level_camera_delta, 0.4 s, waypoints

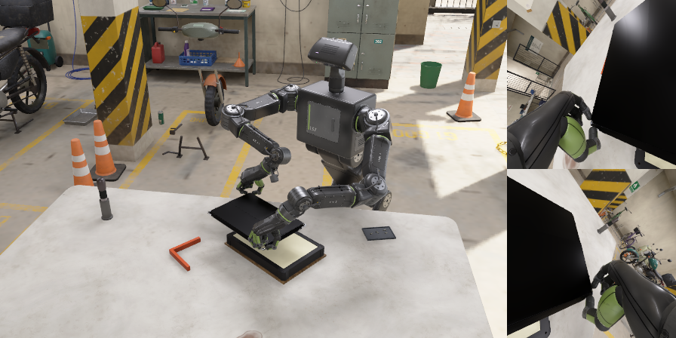R -26 1011 1677, -7 97 22, -100 -7 3, 7, tips 17 31 107, 18 62 108, 6 45 62, -10 43 56, -22 42 51. L 21 1011 1316, -8 98 -21, 100 7 -6, 7, tips 17 -31 107, 18 -60 109, 6 -45 63, -10 -43 56, -22 -42 51. Base. Camera 1147, 0 47 88, 100 1 0

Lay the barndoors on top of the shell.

R502506498499500500493t501504497i501495498m500500500r500500500l500500500 L499505505500500501493t503494497i502507495m500500500r500500500l500500500 B500500500
